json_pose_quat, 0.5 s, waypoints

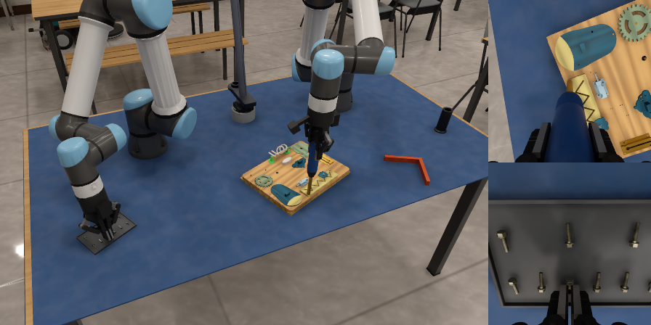R 461 -627 30, 18 9 -98, -44 90 0, 2. L 548 -5 209, -1 0 -100, -100 4 1, 32. Camera 1337 -579 925, -71 31 -63, 40 92 1
{"right": {"position": [0.461, -0.627, 0.030], "rotation": [0.097, -0.226, 0.969, 0.022], "gripper": 0.002}, "left": {"position": [0.548, -0.005, 0.209], "rotation": [0.002, 0.694, -0.720, -0.004], "gripper": 0.032}}

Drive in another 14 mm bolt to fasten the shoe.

{"right": {"position": [0.461, -0.627, 0.029], "rotation": [0.097, -0.226, 0.969, 0.021], "gripper": 0.000}, "left": {"position": [0.547, -0.004, 0.204], "rotation": [0.003, 0.694, -0.720, -0.003], "gripper": 0.000}}
